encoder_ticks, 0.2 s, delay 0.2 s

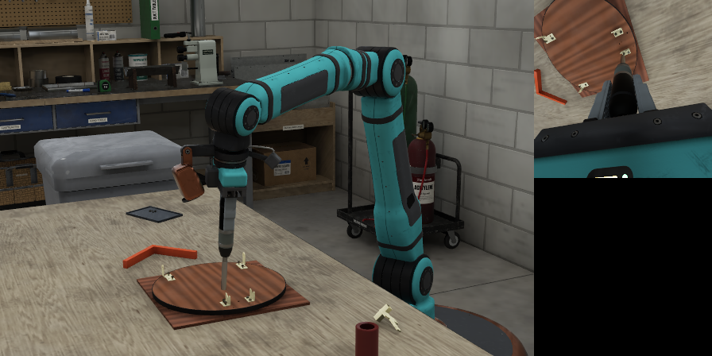R joints -29 11 86 -9 87 40, 686 311 204, 2 -17 -99, 18 97 -16, 31. Camera 1221 1724 644, -39 -89 -23, -91 41 -2
1717,2176,3028,1951,3035,2504,31

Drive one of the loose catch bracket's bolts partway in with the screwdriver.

1686,2195,3017,1901,3061,2536,0
